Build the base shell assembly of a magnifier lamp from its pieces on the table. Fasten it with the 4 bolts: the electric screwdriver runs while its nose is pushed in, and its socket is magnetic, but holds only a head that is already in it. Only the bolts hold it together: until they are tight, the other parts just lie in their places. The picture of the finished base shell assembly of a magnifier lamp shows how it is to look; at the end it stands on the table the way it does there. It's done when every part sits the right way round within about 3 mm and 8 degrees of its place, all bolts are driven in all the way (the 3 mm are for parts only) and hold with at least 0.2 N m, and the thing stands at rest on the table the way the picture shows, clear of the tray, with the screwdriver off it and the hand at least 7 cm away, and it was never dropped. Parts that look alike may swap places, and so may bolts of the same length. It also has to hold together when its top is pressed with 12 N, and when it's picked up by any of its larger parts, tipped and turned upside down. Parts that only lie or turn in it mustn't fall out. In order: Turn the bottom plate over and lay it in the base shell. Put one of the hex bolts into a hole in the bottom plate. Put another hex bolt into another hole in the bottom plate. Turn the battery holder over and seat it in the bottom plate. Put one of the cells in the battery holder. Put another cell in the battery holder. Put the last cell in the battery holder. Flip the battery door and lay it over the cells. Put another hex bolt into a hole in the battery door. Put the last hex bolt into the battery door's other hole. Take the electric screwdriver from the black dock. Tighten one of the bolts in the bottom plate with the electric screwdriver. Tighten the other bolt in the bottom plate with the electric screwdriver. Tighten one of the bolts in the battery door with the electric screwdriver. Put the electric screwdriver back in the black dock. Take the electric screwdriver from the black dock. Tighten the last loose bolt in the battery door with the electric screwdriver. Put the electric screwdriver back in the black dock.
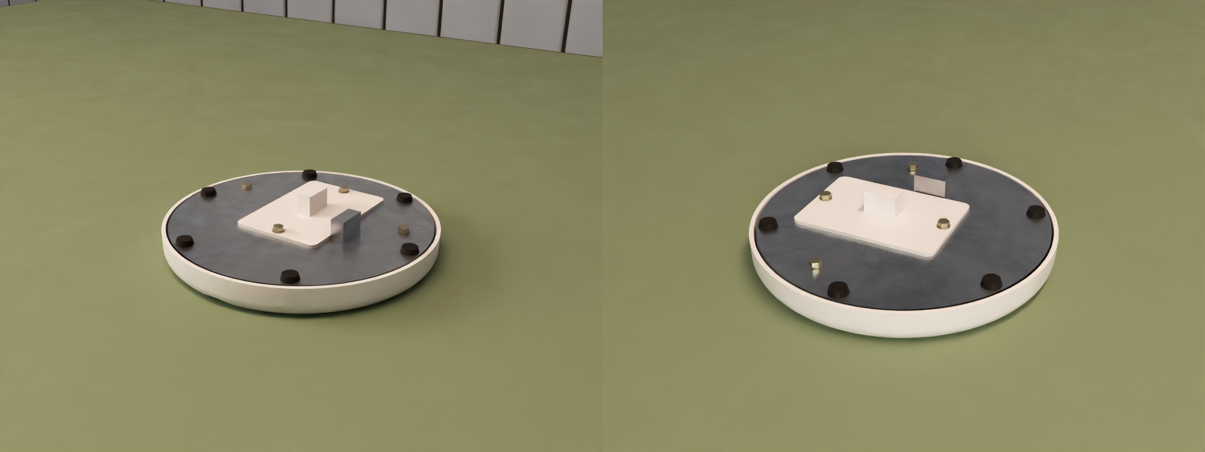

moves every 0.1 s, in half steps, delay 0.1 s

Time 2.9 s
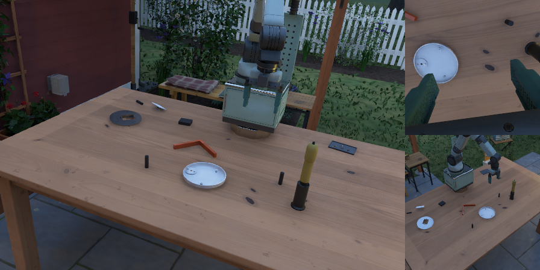C526 R552606525500600500593500463094e555499591

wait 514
R498498503500500500460
R489494511497502500460
R475490526497506500460
R455482546494512501460
R440480562492516501460
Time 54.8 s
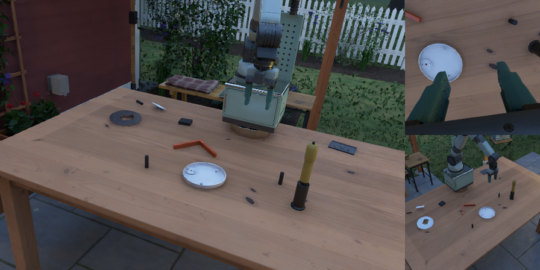C526 R547604530499600498591500459047e554497596

R431482570489518501500
R429486572490518500500
R425490574488518499500
R426494577488518499500
R425496578490518500500
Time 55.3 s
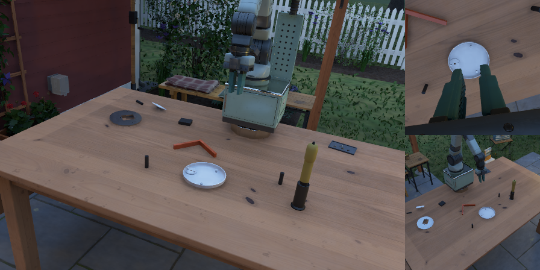C526 R528601550499599487583494444022e553491615

R427496575490518500500
R423498574490518500500
R422498571488518499500
R419498572490518497500
R418498573490518497500
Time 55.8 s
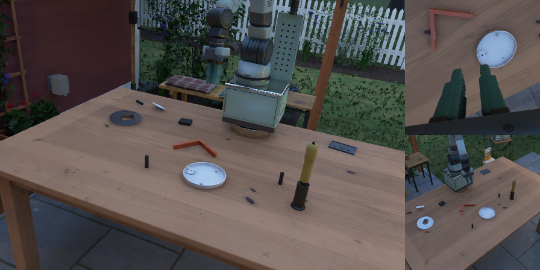C526 R510600567497598478574487434022e553489625

R420500575490518497500
R421500576490518497500
R423500577490518497500
R422500579490518497500
R424500575490516497500
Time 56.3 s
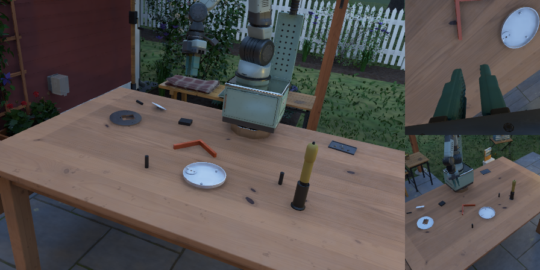C526 R487600589496595468560476424022e547489627

R423498577488518496500
R423498577488518496500
R418498580489518494500
R421498576489516494500
R424498575489516494500
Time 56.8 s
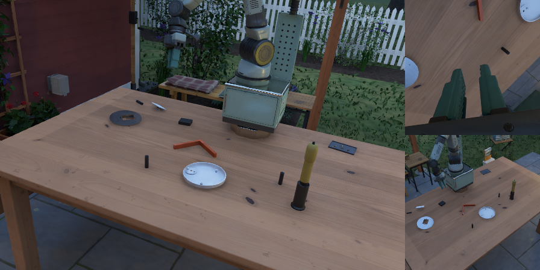C526 R467599609495591459546465418022e531493625

R424500575489516494500
R423504577488518493500
R423508577488518493500
R425516578486518492500
R425526574486518492500
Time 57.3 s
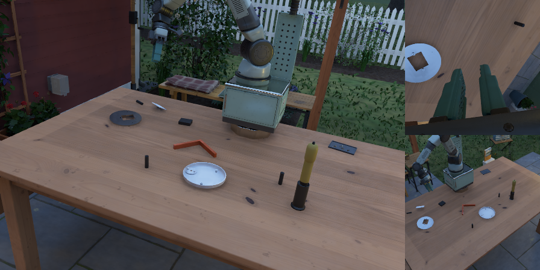C526 R447601630494586450531454417022e510503628

R429538569486518492500
R434548563486518492500
R439560559486520489500
R447572550486518489500
R454584540486518489500
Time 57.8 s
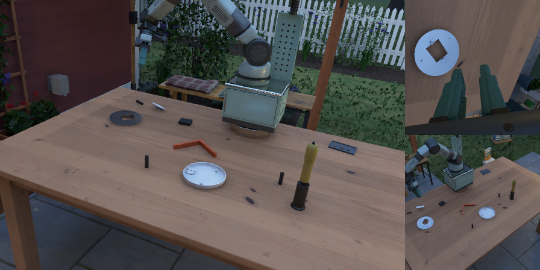C526 R430614646493580440512441420022e488523640

R461594531486516492500e444588540
R470600525487516490500
R474604520487514490500
R477600520489514491500
R481592518490512493500
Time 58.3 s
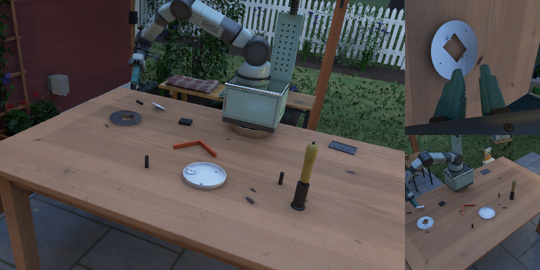C526 R422640653492573432496431427022e476547652

R486578515494508495500
R491558508497504498500
R495538504
hold
R500506500
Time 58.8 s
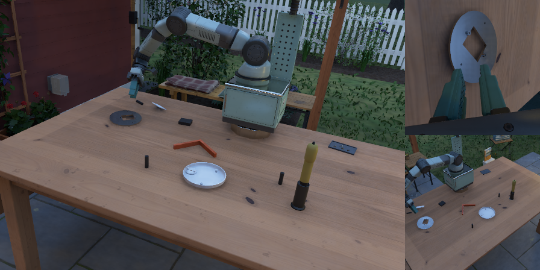C526 R420654655491571430491429430022e473560657

hold
hold
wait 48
R500504500
R498514496
R496532492
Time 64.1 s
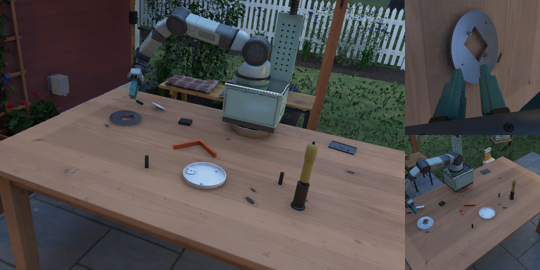C526 R419654655491571430491429430022e473560656

R494550488500498500500
R494558485e489552494
R495556481
R496546479
R496530479
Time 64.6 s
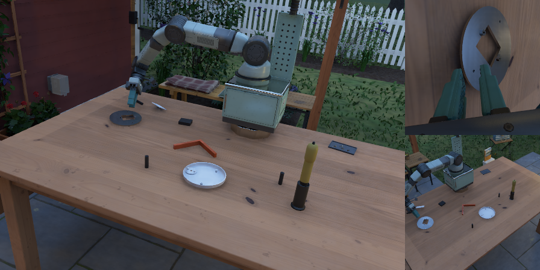C526 R418667651492571430492429430022e471572655

R497514485
R499506492
hold
hold
hold
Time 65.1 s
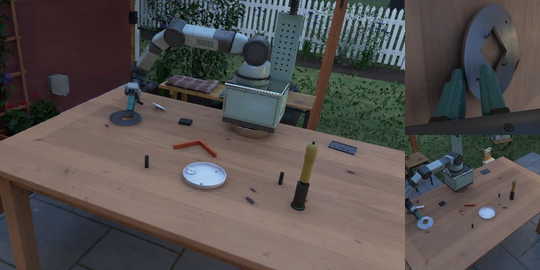C526 R418670648492571430492429430022e470573654

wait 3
R499504502
R499508502
R502510501
R500508500
R500506500
R500500500
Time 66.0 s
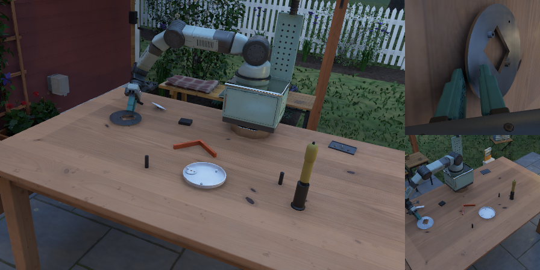C526 R418672649492571430492429430020e470574655

hold
hold
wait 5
R500500497
R499498494
R499496492
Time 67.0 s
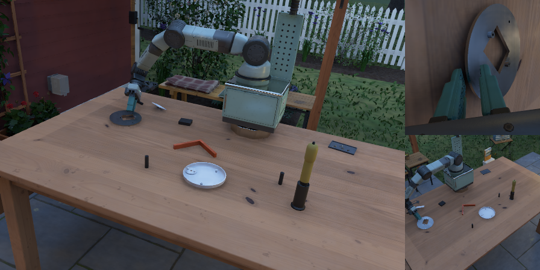C526 R418671648492571430492430430022e470574655

R499490492500498500500
R500484493
R500478493
R498474493500500500500
R497470490503500500500
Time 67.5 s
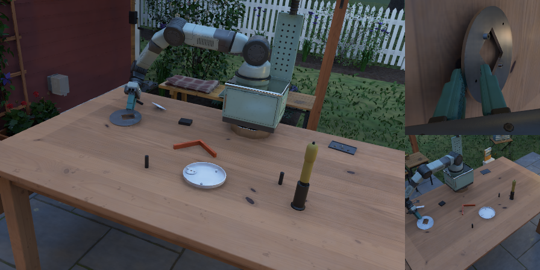C526 R418668647492571430492430429022e470571653

R499466489
R499458482506500499500
R498452476511500499500
R496444466516500499500
R497446462517500498500
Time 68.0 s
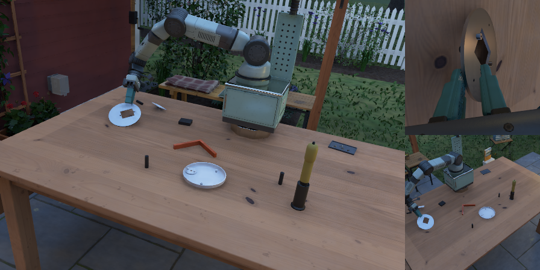C526 R417658643493576435492435424022e471560647

R494448452522500497500
R493458447526500495500
R493466444528500496500
R492476451528500496500e516474417
R493484460522500497500
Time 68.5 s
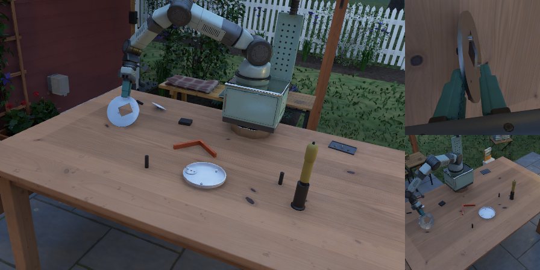C526 R415646630495590456490456411022e476544625

R495490471516500499500
R497496488508500499500
hold
hold
hold
